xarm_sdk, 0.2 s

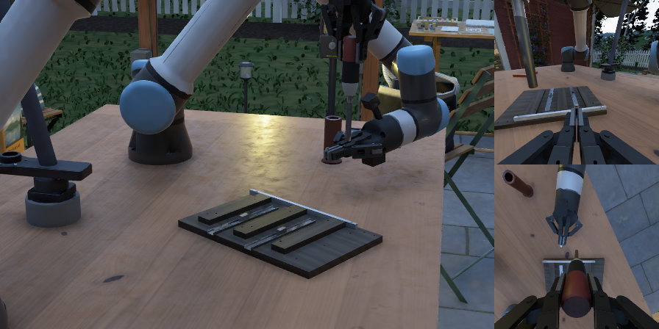R 525 183 1075, 0 -1 -100, 87 -50 1, 31. L 497 234 858, -64 -76 -12, -76 65 0, 2. Camera 687 -1263 1324, -23 92 -31, 97 24 0
right.set_servo_cartesian([524.7, 182.7, 1075.0, 179.5, 0.4, 60.3])
right.set_gripper_position(311)
left.set_servo_cartesian([497.0, 234.4, 858.2, -178.9, -82.9, -131.4])
left.set_gripper_position(18)

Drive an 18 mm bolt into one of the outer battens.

right.set_servo_cartesian([524.2, 182.7, 1076.1, 179.5, 0.4, 60.3])
right.set_gripper_position(99)
left.set_servo_cartesian([497.0, 234.2, 858.2, -179.0, -82.9, -131.3])
left.set_gripper_position(0)
